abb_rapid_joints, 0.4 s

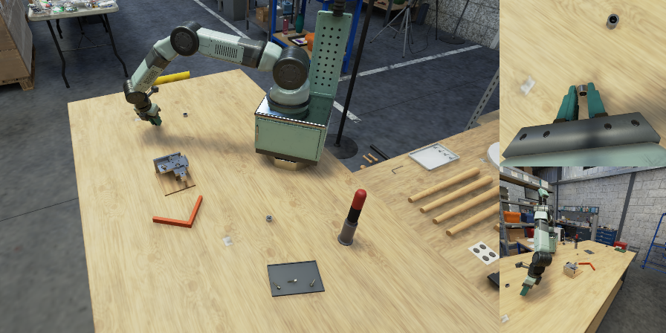R joints 83 73 6 65 -40 53 -54, 5 -627 34, -44 -1 -90, -2 100 0, 21. Camera 1030 166 841, -71 -24 -66, -32 95 1
MoveAbsJ [83.0,73.2,5.5,65.3,-40.3,53.3,-54.5], vmax, fine, tool0;
g_MoveTo 20.6;

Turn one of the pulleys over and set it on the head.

MoveAbsJ [73.2,78.2,-2.1,62.2,-49.3,60.6,-46.7], vmax, fine, tool0;
g_MoveTo 0.0;
